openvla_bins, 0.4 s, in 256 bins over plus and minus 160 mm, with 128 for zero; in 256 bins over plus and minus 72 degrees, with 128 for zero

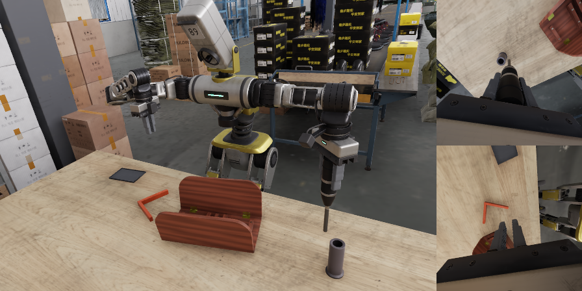R -265 -61 1157, 10 90 43, 51 -42 75, 14. L 273 84 721, 9 90 44, -27 -40 88, 37. Base. Camera 1462, -10 -90 -43

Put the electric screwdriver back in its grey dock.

128 128 128 128 128 128 33 147 139 114 129 138 132 0 128 128 128
